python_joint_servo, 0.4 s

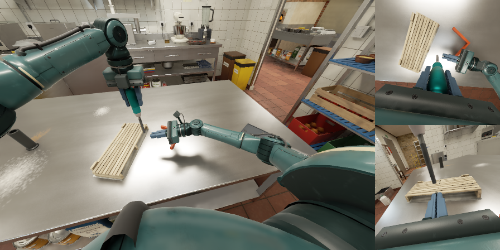R joints 44 34 -61 78 139 -37 90, 545 -23 92, 27 95 -16, 96 -27 0, 2. L joints 98 4 -80 56 91 -103 37, 554 13 275, 1 0 -100, -27 -96 0, 35. Torso joints 349. Base. Head -21 42. Camera 108 -30 523, 69 -26 -67, -35 -93 0
right.servo_j([0.773, 0.587, -1.071, 1.360, 2.425, -0.637, 1.562])
right.gripper.move(0.002)
left.servo_j([1.718, 0.074, -1.397, 0.972, 1.580, -1.795, 0.641])
left.gripper.move(0.035)
torso.move(0.349)
base.move(0.000, 0.000, 0.000)
head.move(-0.363, 0.733)

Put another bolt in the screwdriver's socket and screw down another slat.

right.servo_j([0.788, 0.561, -1.085, 1.349, 2.412, -0.620, 1.578])
right.gripper.move(0.000)
left.servo_j([1.720, 0.074, -1.396, 0.973, 1.581, -1.796, 0.641])
left.gripper.move(0.000)
